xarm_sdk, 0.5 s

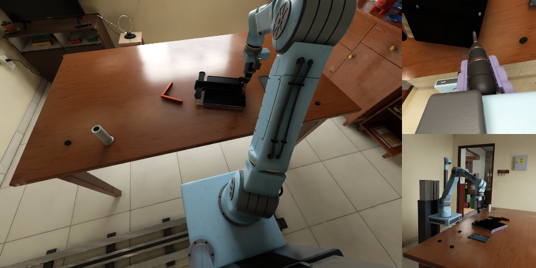R 557 -185 197, 1 0 -100, 0 -100 0, 33. Base. Camera 7 168 624, 52 -13 -84, -24 -97 0
arm.set_servo_cartesian([556.8, -184.7, 197.1, 180.0, -0.5, -0.2])
arm.set_gripper_position(388)
base.move(0.0, 0.0, 0.0)

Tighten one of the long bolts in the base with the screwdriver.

arm.set_servo_cartesian([556.9, -184.7, 196.0, 179.8, -0.4, -0.2])
arm.set_gripper_position(0)
